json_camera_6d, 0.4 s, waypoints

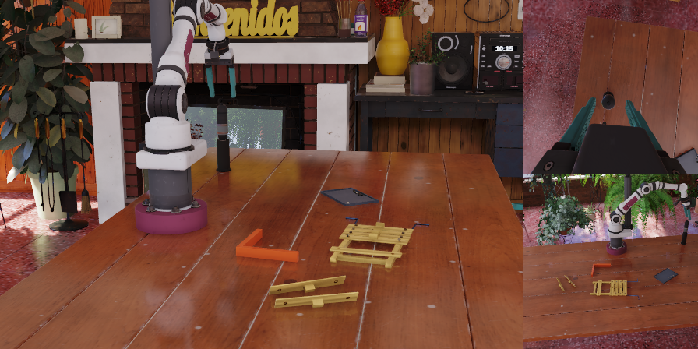R -119 -249 2262, 7 86 51, 99 2 -17, 55. Camera 514, -1 -97 -23
{"arm": {"position": [-0.119, -0.249, 2.262], "rotation": [0.155, -0.514, 0.843, 0.986, 0.022, -0.167], "gripper": 0.055}}

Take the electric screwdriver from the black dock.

{"arm": {"position": [-0.122, -0.241, 2.264], "rotation": [0.152, -0.518, 0.842, 0.986, 0.025, -0.163], "gripper": 0.055}}
